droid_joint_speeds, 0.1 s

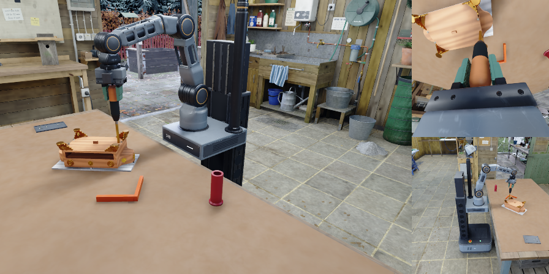R joints -5 9 96 0 75 139, 479 36 287, -1 0 -100, -72 70 0, 34. Torso joints 423. Base. Camera 903 994 549, -63 -67 -39, -74 68 3

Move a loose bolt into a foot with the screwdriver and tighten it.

[0.00, 0.01, 0.02, 0.00, -0.03, 0.00, 0.79, 0.000, 0.000, 0.000, 0.00]
